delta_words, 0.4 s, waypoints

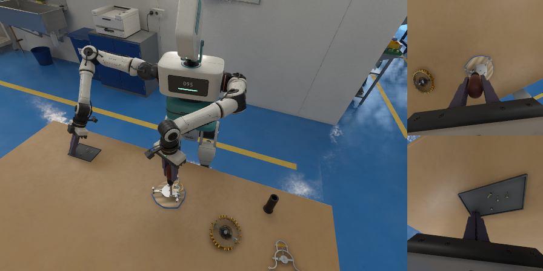R -666 935 816, -35 87 -36, 71 0 -71, 2. L -86 761 553, -1 100 0, -78 -1 63, 35. Base. Camera 954, 5 68 73, 100 -7 0

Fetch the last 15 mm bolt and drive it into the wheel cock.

R up 2 tipaway 0 open 1 L down 2 tipaway 0 close 10 B500500500
